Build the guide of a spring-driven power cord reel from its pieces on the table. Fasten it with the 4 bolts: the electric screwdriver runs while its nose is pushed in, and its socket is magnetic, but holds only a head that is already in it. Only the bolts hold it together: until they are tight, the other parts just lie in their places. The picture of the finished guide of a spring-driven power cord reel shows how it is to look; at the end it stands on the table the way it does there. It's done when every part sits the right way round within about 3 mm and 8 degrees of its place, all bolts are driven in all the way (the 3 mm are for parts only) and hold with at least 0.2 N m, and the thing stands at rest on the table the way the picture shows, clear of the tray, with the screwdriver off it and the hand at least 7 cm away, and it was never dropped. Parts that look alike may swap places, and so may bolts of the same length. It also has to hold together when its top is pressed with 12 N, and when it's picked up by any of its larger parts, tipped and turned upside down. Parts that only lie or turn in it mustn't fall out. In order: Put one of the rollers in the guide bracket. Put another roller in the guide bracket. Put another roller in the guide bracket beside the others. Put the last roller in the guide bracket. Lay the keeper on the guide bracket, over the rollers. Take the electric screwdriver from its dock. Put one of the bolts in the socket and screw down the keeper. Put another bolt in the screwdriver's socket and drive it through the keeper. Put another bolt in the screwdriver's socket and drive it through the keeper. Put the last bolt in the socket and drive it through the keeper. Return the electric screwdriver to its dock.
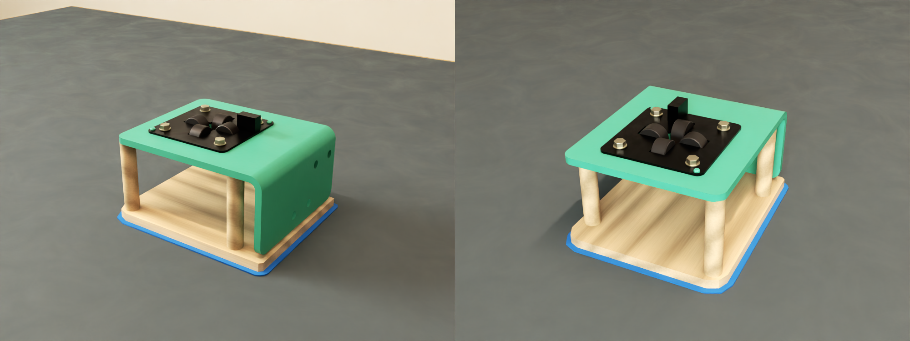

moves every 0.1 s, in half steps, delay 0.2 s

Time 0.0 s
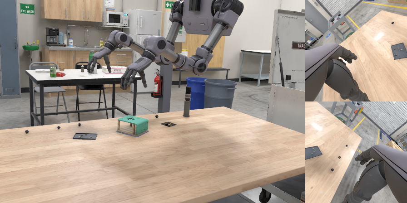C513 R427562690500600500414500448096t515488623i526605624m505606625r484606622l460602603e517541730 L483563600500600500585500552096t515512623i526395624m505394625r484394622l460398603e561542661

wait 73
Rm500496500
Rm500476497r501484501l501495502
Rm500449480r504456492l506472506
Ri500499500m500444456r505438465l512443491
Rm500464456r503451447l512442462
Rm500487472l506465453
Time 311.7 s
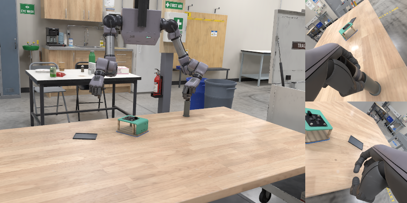C513 R424605701500600500491500400001t515535608i522559610m505543574r489540566l473538559e425574804 L563606752494600498564505577032t515475624i523429625m505427626r488457556l472460551e568568849

Lt500512500i501488500m500489499r500502509l500501505
L498502501t500509500i501492500m500492500r500501508l500501504
Lt500506500i500497500m500497500r500500509l500501504
Lr500499507
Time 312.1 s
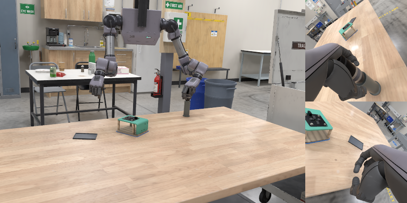C513 R424605701500600500491500400001t515535608i522559610m505543574r489540566l473538559e425574804 L563606752495600499564505577059t515489624i524415625m505414625r489460564l473462557e568568849

Lm500501500
hold
Lr500500502
Lr500501501
Lr500501500
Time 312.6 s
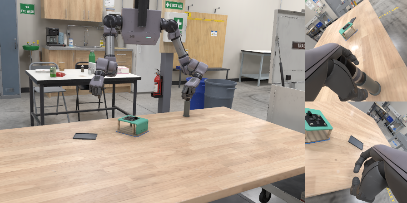C513 R424605701500600500491500400001t515535608i522559610m505543574r489540566l473538559e425574804 L563606752495600499564505577062t515491624i524415625m505414625r489461571l473462559e568568849

Lr500501499
hold
Lr500500499
Lr500500498
L498498501
L500492500r500499497
L502478499r500499497
L503464496r500499497
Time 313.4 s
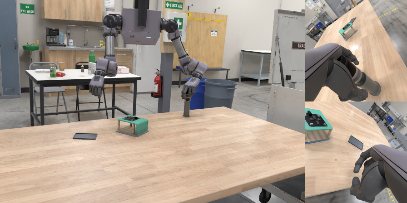C513 R424605701500600500491500400001t515535608i522559610m505543574r489540566l473538559e425574803 L563605753494600499564504577062t515491624i524415625m505414625r489461568l473462559e569568849

L501444497r500500499
L500426500
L500414500
L502406499
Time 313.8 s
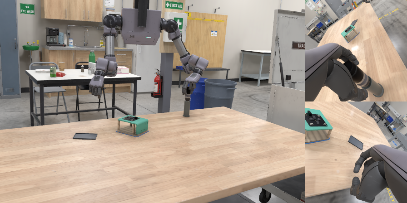C513 R424605701500600500491500400001t515535608i522559610m505543574r489540566l473538559e425574803 L563594752495600499564505577062t515491624i524415625m505414625r489460566l473462559e575565848

L502406499
L501414502
L499434503
L498456501
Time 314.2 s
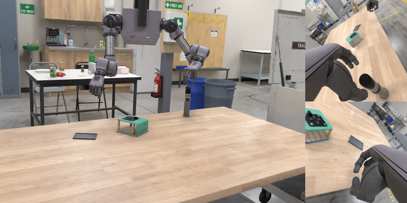C513 R424605701500600500491500400001t515535608i522559610m505543574r489540566l473538559e425574803 L563574752495600498564505577062t515491624i524415625m505414625r489460566l473462559e587556846

L499478498501500502500
hold
hold
hold
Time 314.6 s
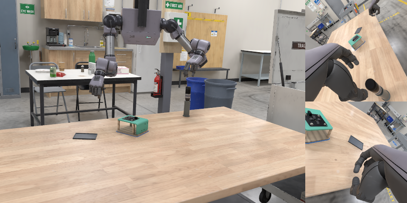C513 R424605701500600500491500400001t515535608i522559610m505543574r489540566l473538559e425574803 L563568752494600499564504577062t515491624i524415625m505414625r489460566l473462559e591552844

hold
hold
hold
hold
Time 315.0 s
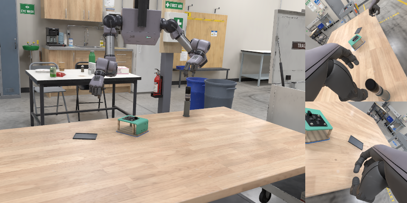C513 R424605701500600500491500400001t515535608i522559610m505543574r489540566l473538559e425574804 L563568752494600499564505577062t515491624i524415625m505414625r489460566l473462559e591552844

hold
hold
hold
hold
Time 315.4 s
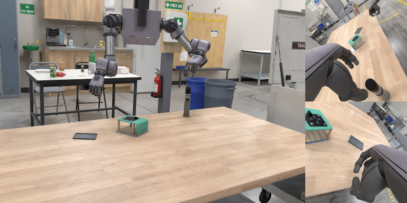C513 R424605701500600500491500400001t515535608i522559610m505543574r489540566l473538559e425574803 L563568752494600499564505577062t515491624i524415625m505414625r489460566l473462559e591552844

done
